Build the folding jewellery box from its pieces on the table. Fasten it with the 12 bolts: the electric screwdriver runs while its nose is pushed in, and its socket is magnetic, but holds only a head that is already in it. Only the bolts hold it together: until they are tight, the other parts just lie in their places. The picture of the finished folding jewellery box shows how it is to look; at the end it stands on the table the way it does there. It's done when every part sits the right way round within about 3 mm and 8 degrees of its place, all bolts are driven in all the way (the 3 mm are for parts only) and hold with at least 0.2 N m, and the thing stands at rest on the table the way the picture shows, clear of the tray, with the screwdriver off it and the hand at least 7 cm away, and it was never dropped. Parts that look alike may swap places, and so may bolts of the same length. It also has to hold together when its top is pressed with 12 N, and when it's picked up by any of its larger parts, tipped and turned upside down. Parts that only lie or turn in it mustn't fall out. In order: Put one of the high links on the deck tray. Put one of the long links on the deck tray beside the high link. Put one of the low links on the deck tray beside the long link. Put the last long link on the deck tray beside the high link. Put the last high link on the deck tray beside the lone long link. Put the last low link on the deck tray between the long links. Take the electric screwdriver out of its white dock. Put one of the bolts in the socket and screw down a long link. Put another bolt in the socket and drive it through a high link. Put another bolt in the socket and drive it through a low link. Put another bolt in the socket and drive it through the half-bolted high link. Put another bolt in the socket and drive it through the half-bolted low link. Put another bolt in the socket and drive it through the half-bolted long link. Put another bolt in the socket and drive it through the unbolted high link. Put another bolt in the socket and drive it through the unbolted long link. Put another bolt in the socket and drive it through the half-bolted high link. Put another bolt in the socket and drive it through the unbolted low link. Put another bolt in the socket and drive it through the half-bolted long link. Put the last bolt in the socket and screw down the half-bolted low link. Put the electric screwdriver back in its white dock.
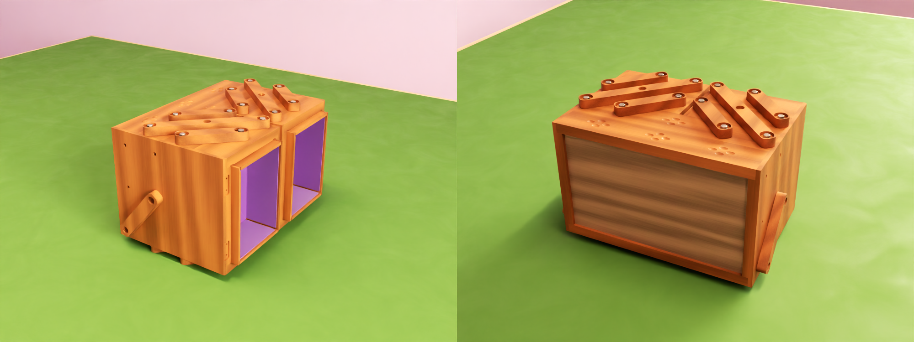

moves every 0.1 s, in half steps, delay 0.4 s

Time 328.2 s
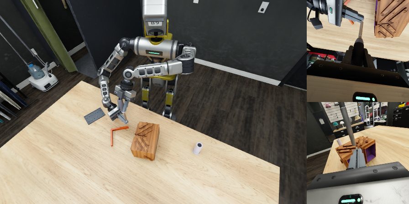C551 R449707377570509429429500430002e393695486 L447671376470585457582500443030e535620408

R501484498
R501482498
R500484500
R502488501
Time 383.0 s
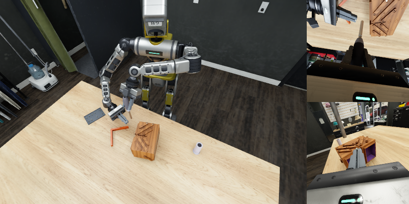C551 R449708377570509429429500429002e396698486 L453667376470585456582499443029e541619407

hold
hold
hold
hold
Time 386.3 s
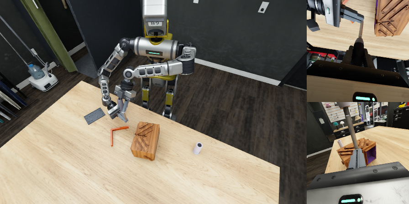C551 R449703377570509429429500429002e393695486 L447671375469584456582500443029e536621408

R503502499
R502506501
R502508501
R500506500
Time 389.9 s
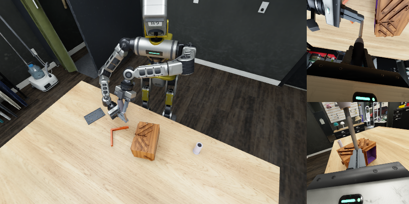C551 R449704377570508430429500429002e394696486 L447671375469584456582499443029e535621408

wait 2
R498504503 L500494500
R490504513 L500482500
R476506525502500501500 L505470499
R456512539509500505500 L526460495500498500500
R440520550516500512504 L552462487
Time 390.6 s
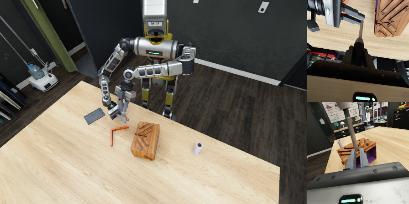C551 R449704377570508429429500429013e394696486 L447672376470585456582500443029e535621408

R426524556527500521500 L574476482500496500500
R421528557537502527500 L589496477e581492493
R415528556542502530500 L595512473500496500500
R413528555542502530500 L594524475500496500500
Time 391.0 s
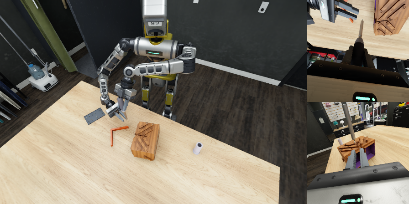C551 R444706382570512430429500429013e391694492 L450666375470585456582500443029e538619408

R411530554541504532500 L589534477500496500500
R410532553541504532500 L578542479500496500500
R409534555540504531500 L556546485500496500500
R409534555539506533500 L534546490
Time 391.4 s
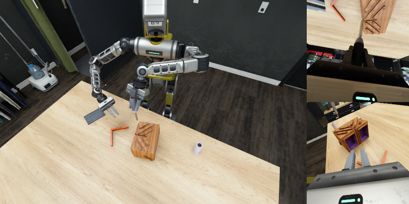C551 R426712395564542436428504431017e378676500 L468664370471584455584500445029e555617407

R409534555540506534500 L514536497
R410534553540506534500 L504522500
R410536553538506534500
R412542552538506534500 L500500500
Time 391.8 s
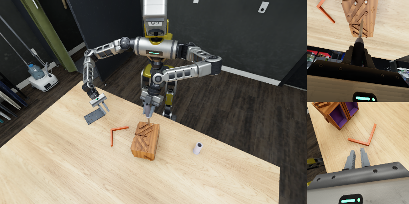C551 R407718406548573452424507435017e374665503 L485673366472584454585500448029e570623407

R418550551538506534500
R428556545534506530500
R448558532523504521500
R470556519513502513500
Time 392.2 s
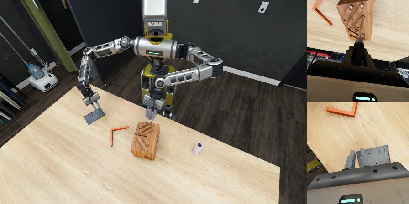C551 R386726418525594475420505441017e373662503 L487679365472584454585500448029e572625406

R486544508
R496528500
hold
hold
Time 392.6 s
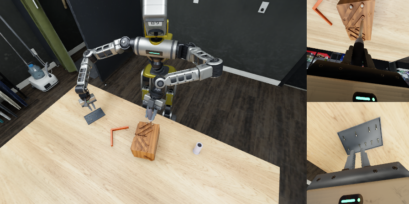C551 R370738427503600497416501446017e374664499 L487679365472584454585500448029e572625406

R503500499
hold
hold
hold
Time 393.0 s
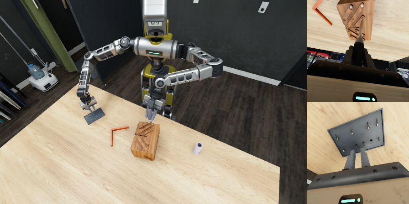C551 R368745428501600500416500446017e375667497 L487679365472584454585500448029e572625406

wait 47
R500500500499500502493
R500502500502500504500 L500502500
R499504502509500505500e501498482 L502508501
R498506499515500509500 L502512501
R498508499522502513500 L501514503
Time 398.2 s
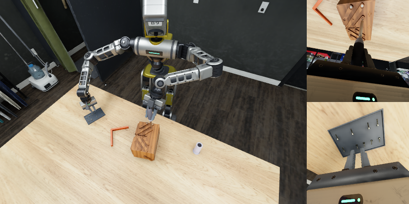C551 R369745428501600499416500446017e375667497 L487679365472584454585500448029e572625406

R500512500521502512500 L501512503
R500512500514500511500 L501510503
R499512502 L500504500
R500510500502500501500 L499504497
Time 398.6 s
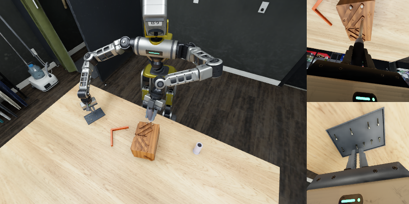C551 R368745428496600505416500446009e376667493 L487681365472584454585500448029e572626406

R500508500 L498504496
R500504500500500500497 L497504493
hold
L500506500
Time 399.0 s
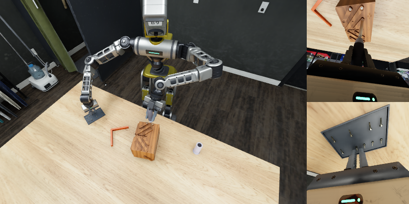C551 R368748428489598517416499446009e378670487 L487682366472584453585500448029e572627406

L502508501
L502510501
R503500495495500497500 L502508501
R506500490486500492500 Le499496502
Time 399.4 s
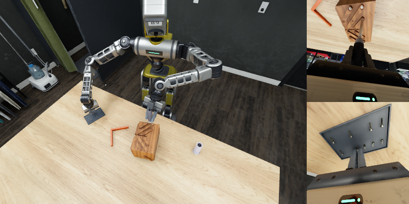C551 R368749428489598517416499446003e378671487 L487683365472584454585500448029e571627406

R506502490479500488500
R505504491475500483500
R502504497482500487500 L500498500
R501506498491500495500
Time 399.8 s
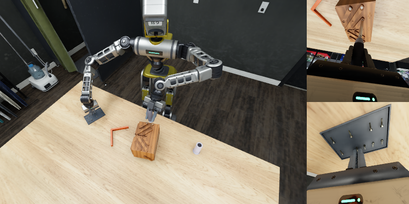C551 R369749428490598515416499446003e378670487 L487683365472584453585500448029e572627406

R501506498
hold
R500506500500500500495
hold
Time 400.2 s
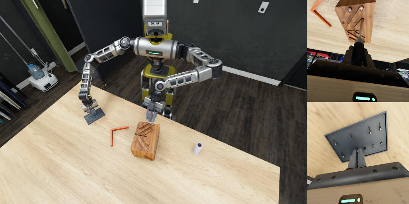C551 R369750426500600500416500446003e376669494 L487684365472584454585500448029e572627406

hold
hold
hold
hold
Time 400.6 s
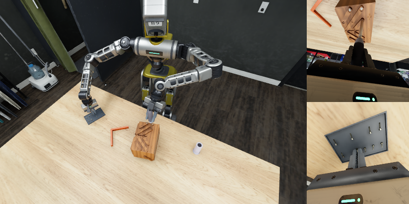C551 R370750426500600499416500447002e376669494 L487684365472584454585500448029e572627406

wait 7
R500502500
R501490498 L500502500
R509474494498500499500 L500504500
R525452482492498493500 L502506501
R546444470486496485500 L502508501
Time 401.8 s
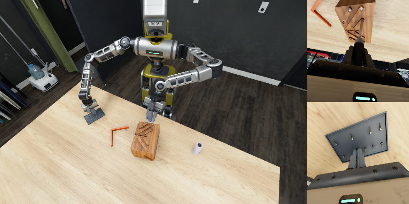C551 R370750426500600499415500447002e376669494 L487684365472584454585500448029e572627406

R571452456475494476500 L500512500
R587462445466494468500 L498514499
R595470443462494466500 L500512500
R594474440462494466500 L500512500
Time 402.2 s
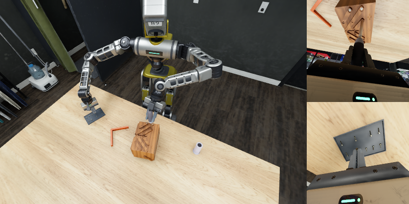C551 R374742424504600495416500446002e375667495 L487684365472584454585500448029e572627406

R594478440462492466500 L500512500
R593478439461492467500
R593478439460494466500 L500512500
R590478440460496466500
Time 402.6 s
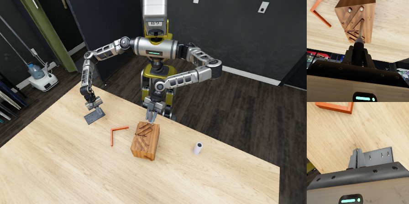C551 R393734412527592472420506441002e375667498 L487685366472584453585500448029e572627406

R590478440460496469500 L500512500
R587476441459496471500
R586474442458496470500
R585470444459496468500 L500512500
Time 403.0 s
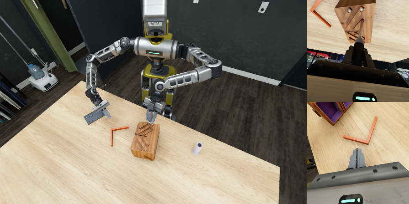C551 R413729400550570450425507435002e377673497 L487685366472584453585500448029e572628406

R581462446460498469500
R573454453464500474500 L501512498
R557450464474500482500 L501512498
R539452474485500491500
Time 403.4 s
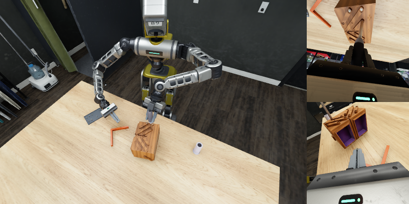C551 R433723387565538435428504430002e384686493 L487685366472584453585500448029e572628406

R520462486493500496500 L498514499
R508474495
hold
R500498500
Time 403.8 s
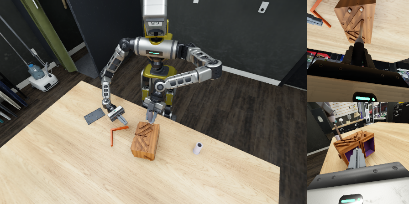C551 R447713378570510429429500430002e398700488 L487686365472584454585500448029e572628406

L501512498
hold
hold
L500512500
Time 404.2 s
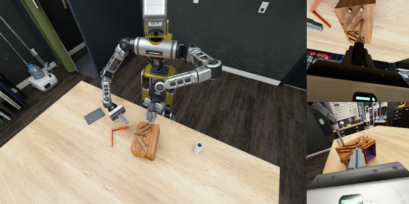C551 R449708377570508429429500430002e398700487 L487686365472584454585500448029e571628406

L500514500
hold
hold
hold
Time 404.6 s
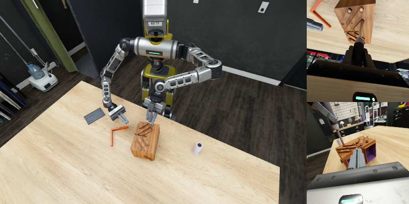C551 R449708377570508429429500430002e397700487 L487686365472584454585500448029e572628406

hold
hold
L500514500
hold
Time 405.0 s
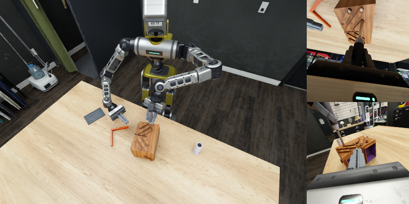C551 R449708377570508429429500430002e397700487 L487686366472584453585500448029e572628406

hold
hold
hold
L501514498
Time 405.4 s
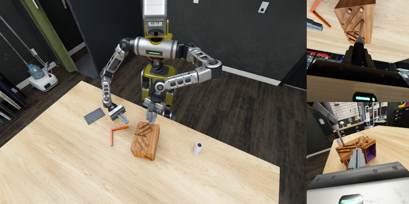C551 R449708377570508429429500430002e397700487 L487687366472584453585500448029e572628406

hold
hold
hold
hold
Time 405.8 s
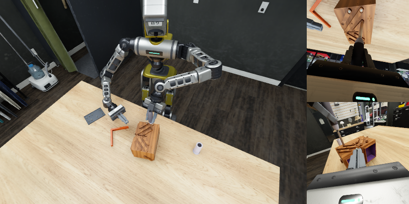C551 R449708377570508429429500430002e397700487 L487687365472584453586500449029e572628406

L500516500
hold
hold
L498514499501498498500
L498506499501496498500
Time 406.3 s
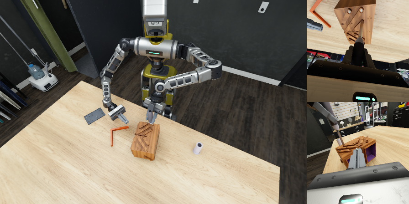C551 R449708377570508429429500430002e397700487 L487687365472584453585500448029e572628406

L501498498500494500500
L500494500
L500490500502498501500
L498480499
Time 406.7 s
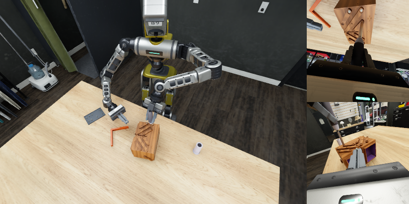C551 R449708377570508429429500430002e397700487 L487687366473584453586499449029e571628406

L493462503500500500500
L480448506
L460440508500502500500
L440440515500506500500
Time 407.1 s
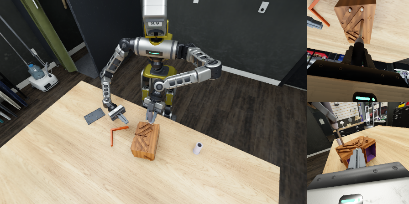C551 R449708377570509429429500430002e397700487 L487685365474584453587500451029e571628406

L422448521500508500500
L411458523500506500500
L408470524499506502500e417480506
L408484524497506501500
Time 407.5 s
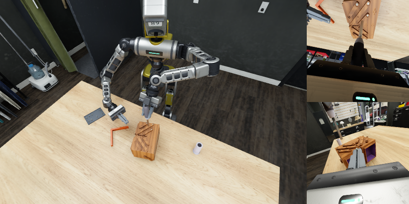C551 R449708377570509429429500430002e397700487 L480674367473584454587500450029e567623406

L414498523497506501500
L432516520500506500500
L455526513
L478526505
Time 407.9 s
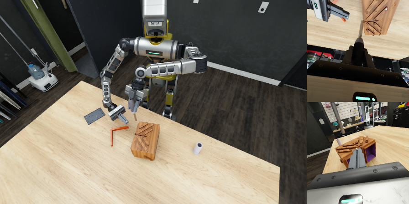C551 R449708377570509429429500430002e397699487 L461666372471584455584500446029e551618406

L493520503
hold
L502502501
hold
